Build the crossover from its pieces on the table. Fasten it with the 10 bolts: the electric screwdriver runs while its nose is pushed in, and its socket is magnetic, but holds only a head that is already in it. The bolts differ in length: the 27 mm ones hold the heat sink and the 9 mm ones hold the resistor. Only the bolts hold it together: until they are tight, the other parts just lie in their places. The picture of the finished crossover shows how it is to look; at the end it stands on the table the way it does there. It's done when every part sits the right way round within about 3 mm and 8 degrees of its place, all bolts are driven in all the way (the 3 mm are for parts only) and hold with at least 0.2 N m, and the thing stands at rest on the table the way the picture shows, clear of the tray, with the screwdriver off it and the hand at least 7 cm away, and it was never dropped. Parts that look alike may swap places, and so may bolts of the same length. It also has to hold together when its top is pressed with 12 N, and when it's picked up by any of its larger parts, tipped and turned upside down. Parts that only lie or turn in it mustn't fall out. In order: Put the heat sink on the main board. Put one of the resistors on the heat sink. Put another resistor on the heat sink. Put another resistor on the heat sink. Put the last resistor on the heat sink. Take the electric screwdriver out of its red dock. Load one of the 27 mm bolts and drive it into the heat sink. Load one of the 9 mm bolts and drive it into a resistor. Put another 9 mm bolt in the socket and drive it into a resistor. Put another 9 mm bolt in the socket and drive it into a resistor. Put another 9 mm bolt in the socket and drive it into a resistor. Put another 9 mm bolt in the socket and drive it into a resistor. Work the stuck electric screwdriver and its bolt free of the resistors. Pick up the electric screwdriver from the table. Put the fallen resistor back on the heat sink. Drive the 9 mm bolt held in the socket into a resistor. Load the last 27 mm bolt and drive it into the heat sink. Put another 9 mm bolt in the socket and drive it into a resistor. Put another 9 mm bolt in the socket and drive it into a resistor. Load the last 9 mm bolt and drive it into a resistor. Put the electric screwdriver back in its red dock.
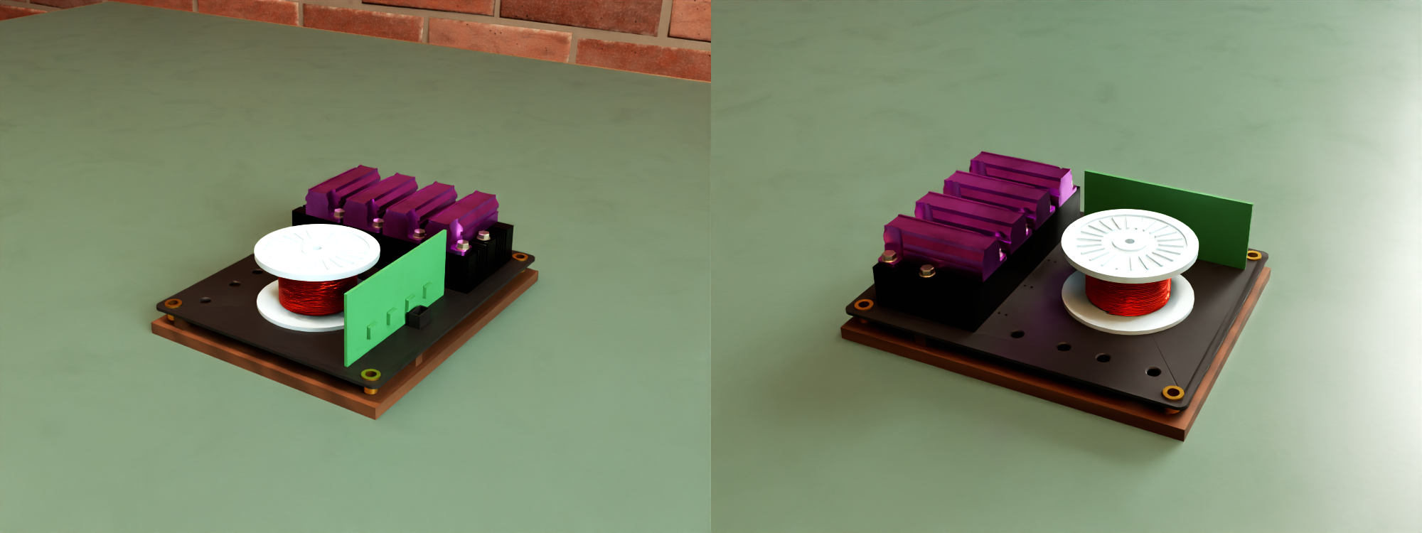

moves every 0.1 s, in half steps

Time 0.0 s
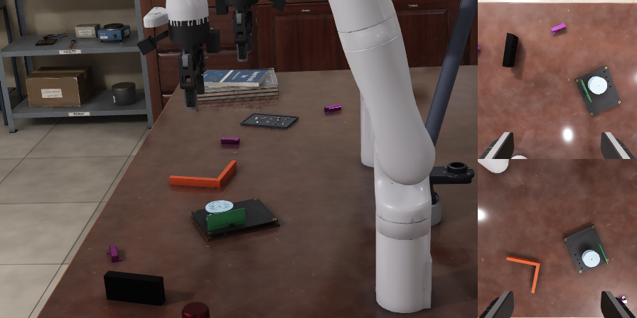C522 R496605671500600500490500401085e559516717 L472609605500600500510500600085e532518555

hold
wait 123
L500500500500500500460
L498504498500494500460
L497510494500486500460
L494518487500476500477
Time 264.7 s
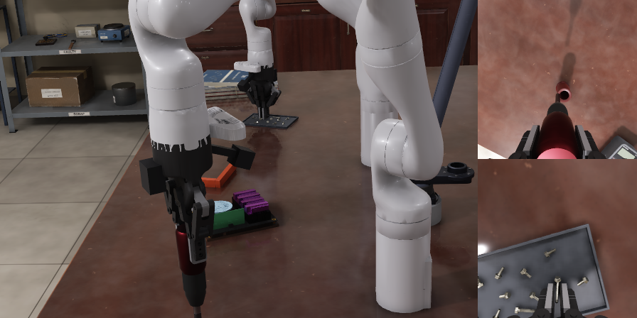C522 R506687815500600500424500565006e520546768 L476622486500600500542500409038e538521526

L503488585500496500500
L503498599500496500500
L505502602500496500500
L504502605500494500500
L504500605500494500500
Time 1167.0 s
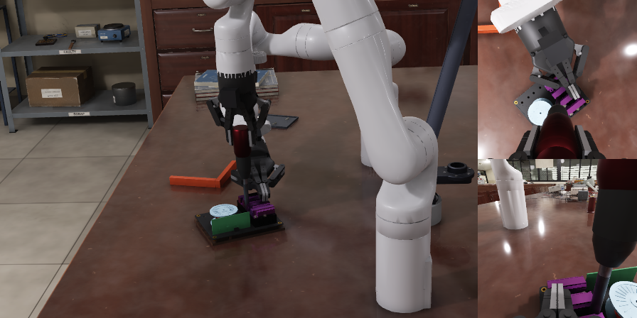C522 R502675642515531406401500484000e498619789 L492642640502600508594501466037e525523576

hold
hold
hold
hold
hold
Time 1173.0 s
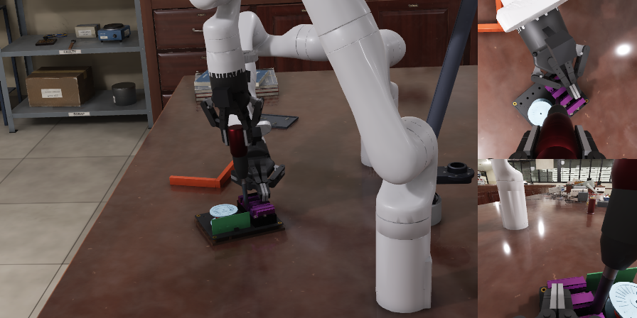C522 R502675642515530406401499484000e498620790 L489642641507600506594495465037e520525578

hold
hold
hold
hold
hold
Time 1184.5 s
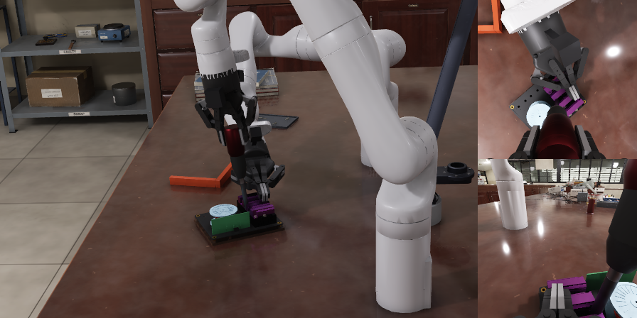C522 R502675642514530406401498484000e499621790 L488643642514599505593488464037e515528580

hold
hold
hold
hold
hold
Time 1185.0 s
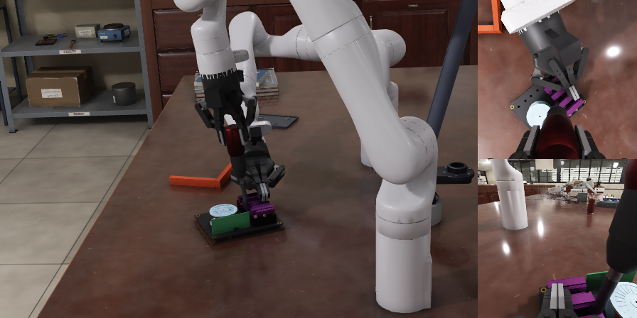C522 R502675642514530406401498484000e499621790 L488643642515599505593488464037e515528580

hold
hold
hold
hold
hold
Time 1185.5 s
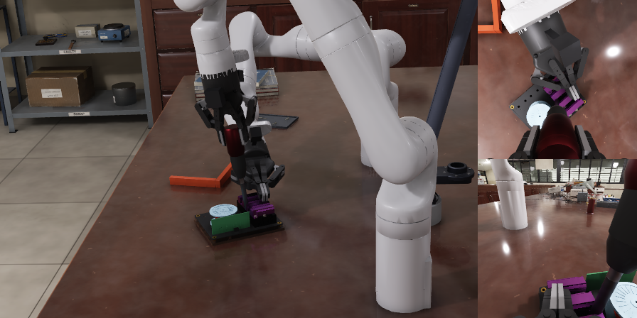C522 R502675642514530406401498484000e499621790 L488643642515599505593488464037e515528580

hold
hold
hold
hold
hold
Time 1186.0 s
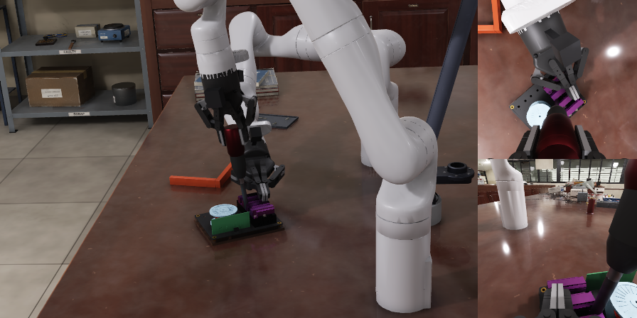C522 R502675642514530406401498484000e499621790 L487643642515599505593488464037e515528580

hold
hold
hold
hold
R512542500 L464488501
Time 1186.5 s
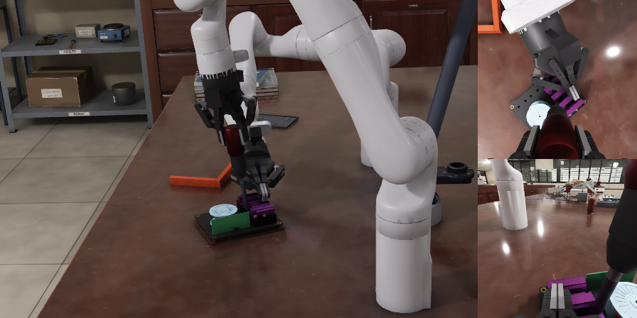C522 R502675642514530406401498485000e499621790 L487643642515599505593488464037e515528580

L464488501504496497500
R514542500 L462488502
L462488502504494497500
R514544498
L462488500
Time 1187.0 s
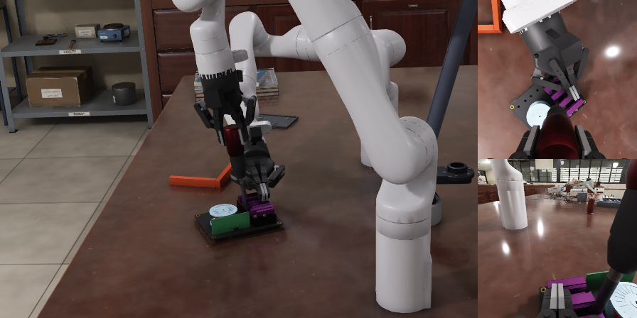C522 R502675642514530406401498485000e499621790 L487643642515599504593487465037e515528580

L462488500504496497500
hold
hold
hold
hold
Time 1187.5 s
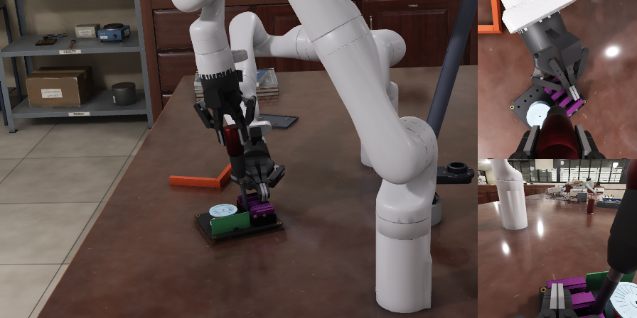C522 R502675642514530406401498485000e499621790 L487643642515599504593487464037e514528580

hold
hold
hold
hold
hold
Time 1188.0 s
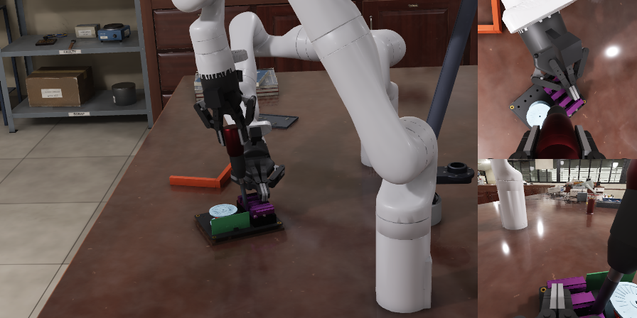C522 R502675642514530406401498485000e499621790 L487643642515599504593487464037e514528580

hold
hold
hold
hold
hold
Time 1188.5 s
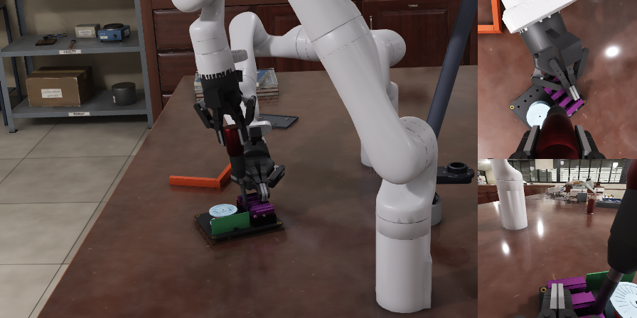C522 R502675642514530406401498485000e499621790 L487643642515599504593487464037e514528580

hold
hold
hold
hold
hold
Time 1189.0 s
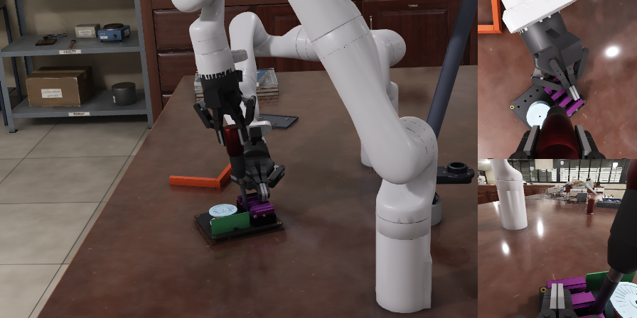C522 R502675642514530406401498485000e499621790 L487643642515599505593487464037e514528580

hold
hold
hold
hold
hold
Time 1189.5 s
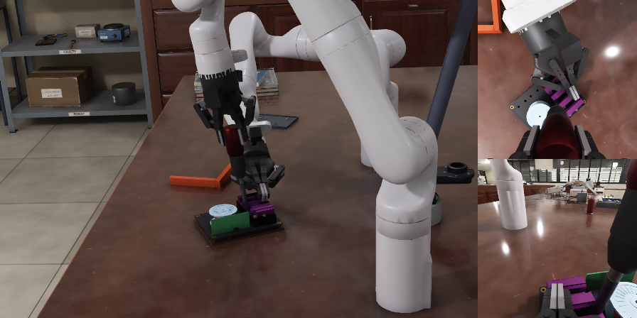C522 R502675642514530406401498485000e499621790 L487643642515599504593487464037e514528580

hold
hold
hold
hold
hold
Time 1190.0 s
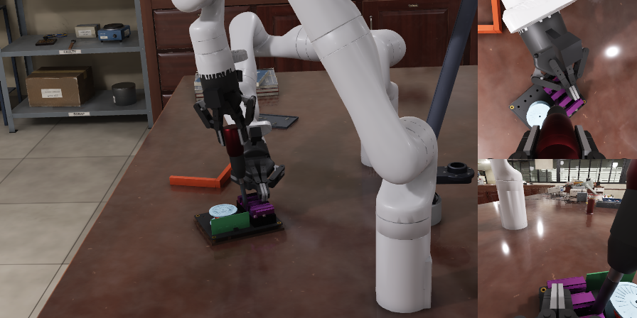C522 R502675642514530406401498485000e499621790 L487643642515599505593487464037e514528580

hold
hold
hold
hold
hold
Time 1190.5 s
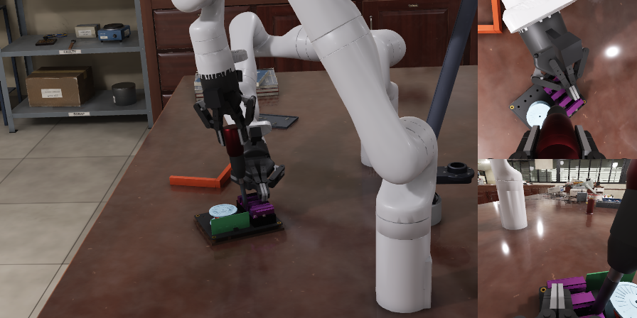C522 R502675642514530406401498485000e499621790 L487643642515599505593487464037e514528580

hold
hold
R516544498 L462488502
L460488502503494495500
R518544497 L458486502
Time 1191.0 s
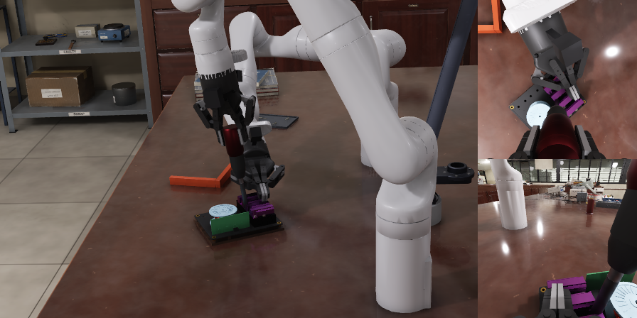C522 R502675642514530406401498485000e499621790 L487643642516599504593487464037e514528580

L458486500503496495500
L456486501
R520544499 L456486501503494495500
L456486503
L456488503503494495500
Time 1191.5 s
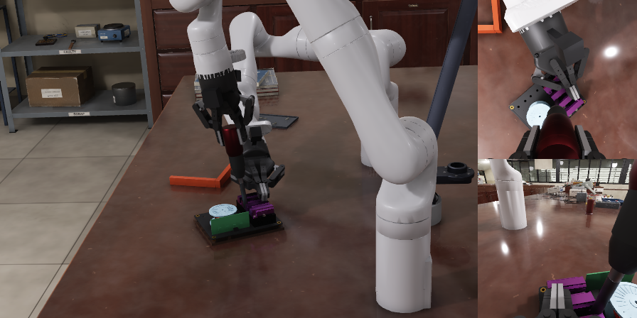C522 R502675642513530406401498485000e499621790 L487642642516599504592486464037e514529581

hold
hold
hold
hold
hold
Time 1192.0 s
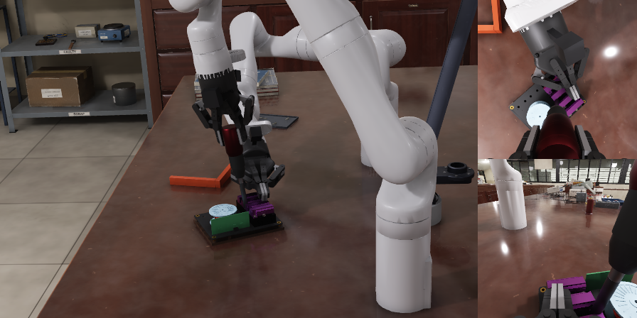C522 R502675642513530406401498485000e499621790 L487642642516599504592486464037e513529581

hold
hold
hold
hold
hold
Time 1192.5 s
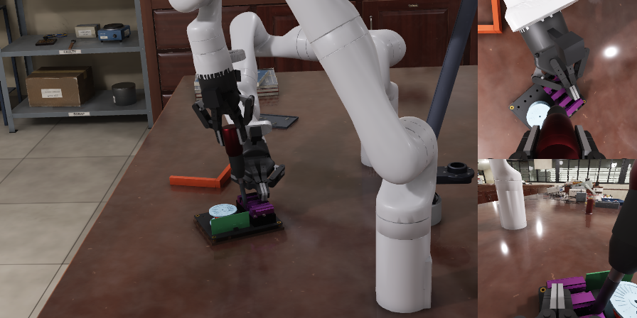C522 R502675643513530406401498486000e499621790 L487643642516599504592486464037e513529581

hold
hold
hold
hold
hold
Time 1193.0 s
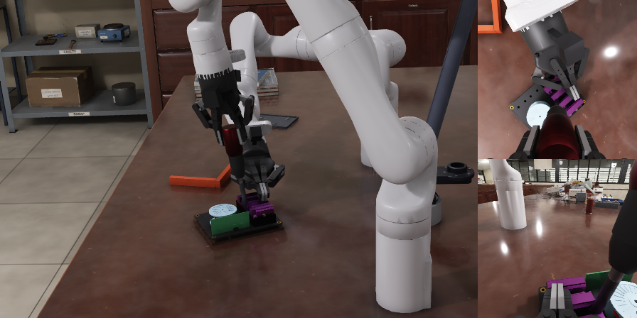C522 R502675643513530406401498486000e499621790 L487643642516599504592486464037e513529581

hold
hold
hold
hold
hold
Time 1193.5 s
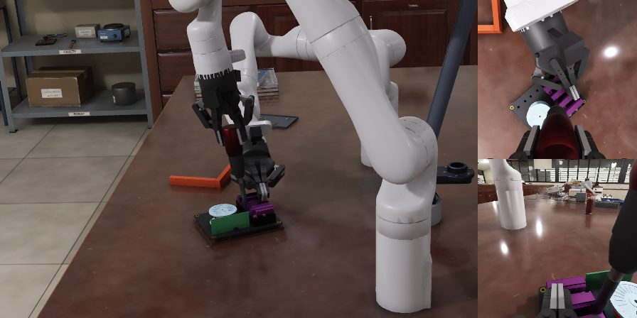C522 R502675643513530406401498486000e499621790 L487643642516599504592486464037e513529581

hold
hold
hold
hold
hold
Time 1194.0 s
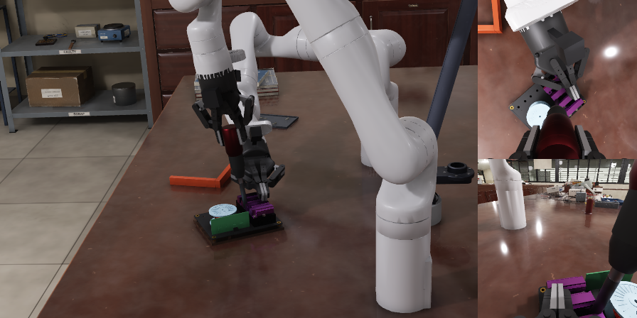C522 R502675643513530406401498486000e499621790 L487643642516599504592486464037e513529581

hold
hold
hold
hold
hold
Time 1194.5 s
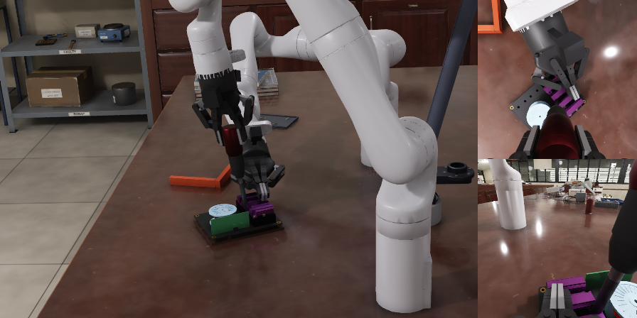C522 R502675643513530406401498486000e499621791 L486643642516599504592486464037e513529581

hold
hold
hold
hold
hold
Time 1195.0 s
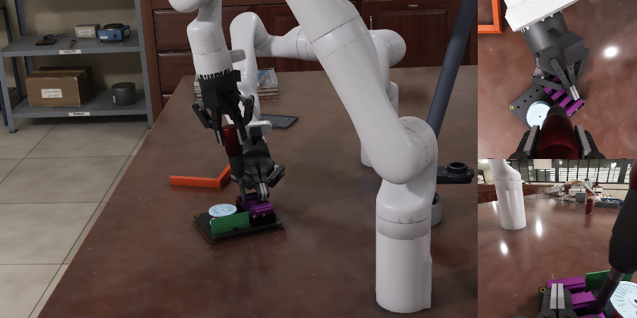C522 R502675643513530406401498486000e499621791 L486643642516599504592486464037e513529581

hold
hold
L458486500
hold
hold
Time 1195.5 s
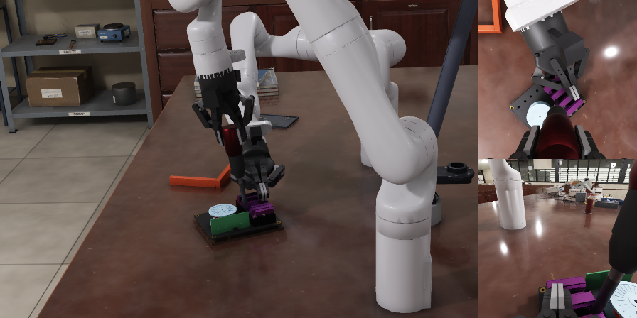C522 R502675643513530406401498486000e499621791 L486643642516599504592486464037e513529581

hold
hold
hold
hold
hold
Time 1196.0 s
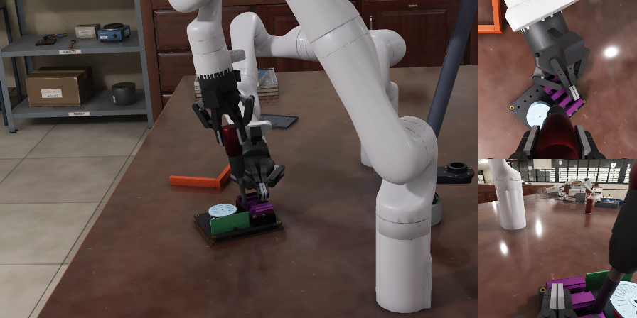C522 R501675643513530406401498486000e499621791 L486643642516599504592486464037e513529581

hold
hold
hold
hold
hold
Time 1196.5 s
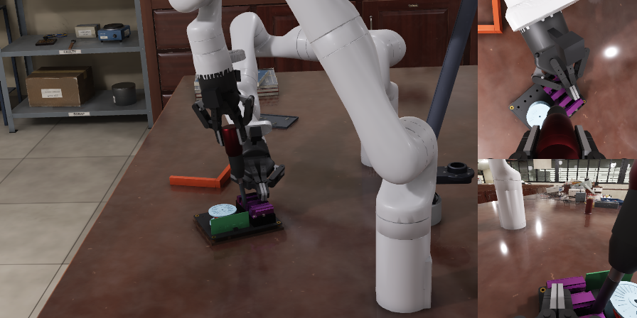C522 R501675643513530406401498486000e499621791 L486643642516599504592486464037e513529581

hold
hold
hold
hold
hold
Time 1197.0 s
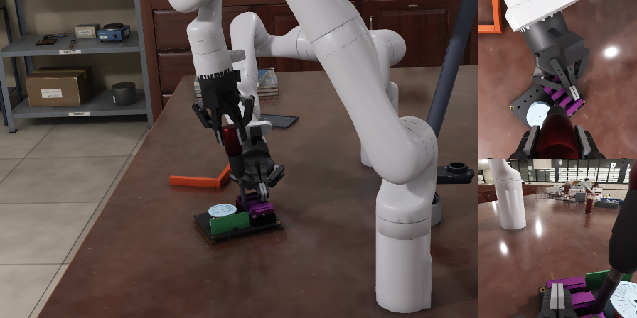C522 R501675643513530406401498486000e499621791 L486643642516599504592486464037e513529581

hold
hold
hold
L460486500
R520544497 L462484500
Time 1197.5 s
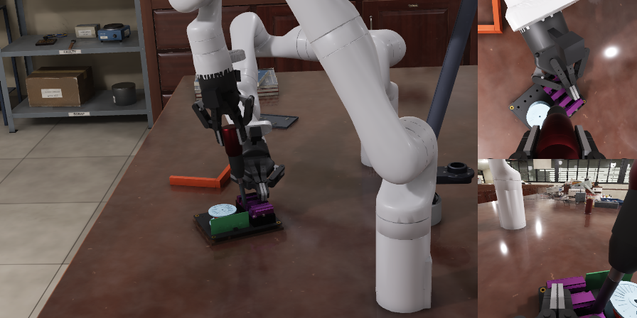C522 R501675643513530406401498486000e499621791 L486643642516599504592486464037e513529581

R520542497 L464484499504496497500
L467482499504496499500
R518542497 L469482499
L471480498502494502500
R516540496 L473478498
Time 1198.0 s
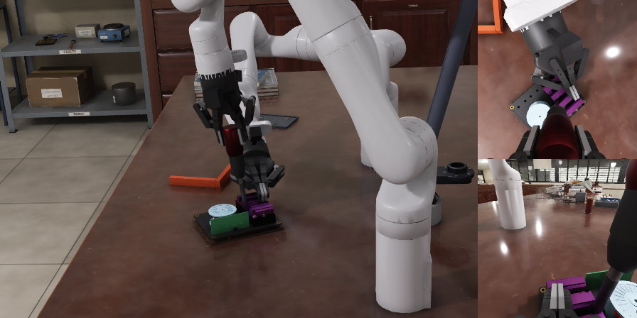C522 R501675643513531406401498486000e499621790 L487643642515599505593488465037e515528580

R514540496 L475478496502496502500
L475476496
L475476496502498502500
hold
hold
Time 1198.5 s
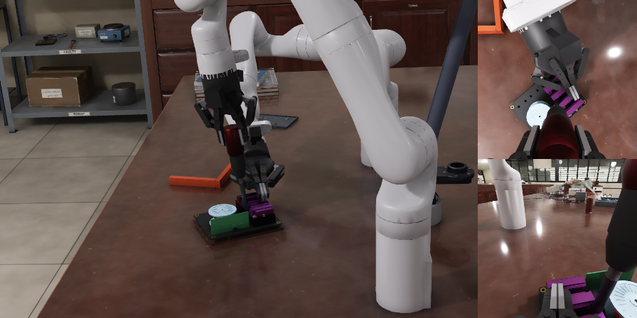C522 R501675643513531406401498486000e499620790 L487642642514599506593489465037e516528580

hold
hold
hold
hold
hold
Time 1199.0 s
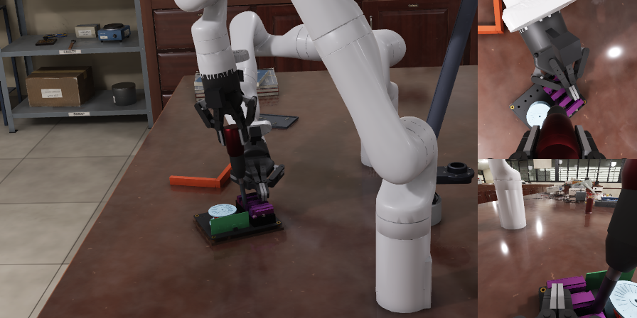C522 R501675643513531406401498486000e499620790 L487642642514599506593489465037e516527580

hold
hold
hold
hold
hold
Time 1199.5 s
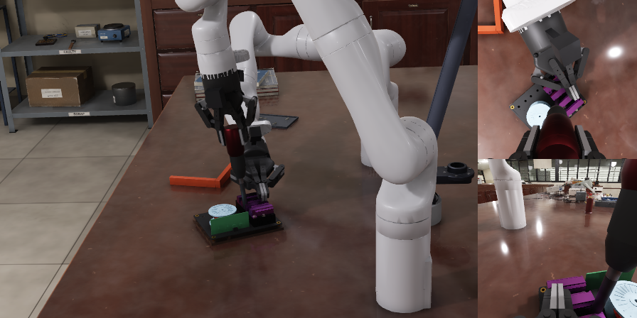C522 R501675643513531406401498486000e499620790 L487642642514599506593489465037e516527579

hold
hold
hold
L473478498502496500500
hold
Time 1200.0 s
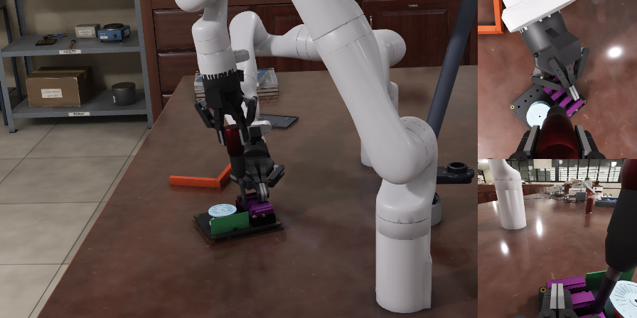C522 R501675643513531406401498486000e499620790 L487642642514599506593489465037e516527579

hold
hold
hold
hold
hold
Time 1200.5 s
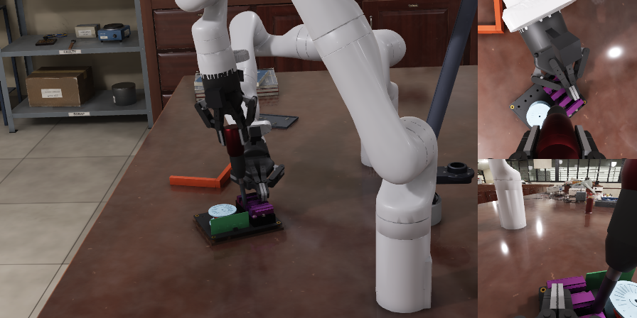C522 R501675643513531406401498486000e499620790 L487642642514599506593489465037e516527580

hold
hold
hold
hold
hold
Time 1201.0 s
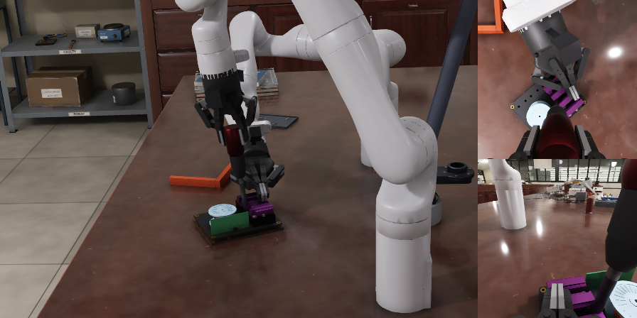C522 R501675643513531406401498486000e499620790 L487642642514599506593489465037e516527580

hold
hold
hold
hold
hold
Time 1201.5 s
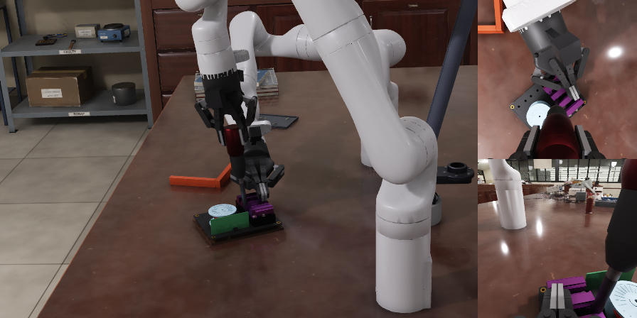C522 R501675643513531406401498486000e499620790 L487642642514599506593489465037e516527580

hold
hold
hold
hold
hold
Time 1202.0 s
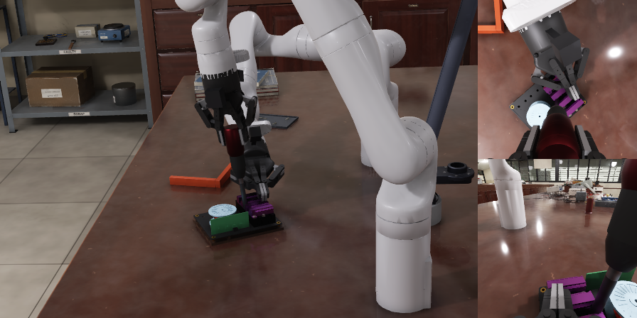C522 R501675643513531406401498486000e499620790 L487642642514599506593489465037e516527580

hold
hold
hold
hold
R512540498 L473476498
